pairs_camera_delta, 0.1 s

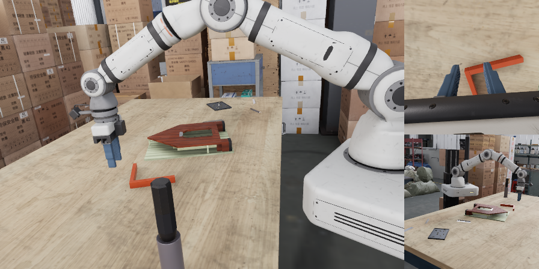R -251 72 849, 9 94 34, 5 -35 94, 37. Base. Camera 427, -8 -94 -34

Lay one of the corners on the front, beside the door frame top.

position x=-11 y=+18 z=-48 rotation rx=-0.2 ry=+0.3 rz=+0.6 | base forward=+0 left=+0 turn_left=+0.0
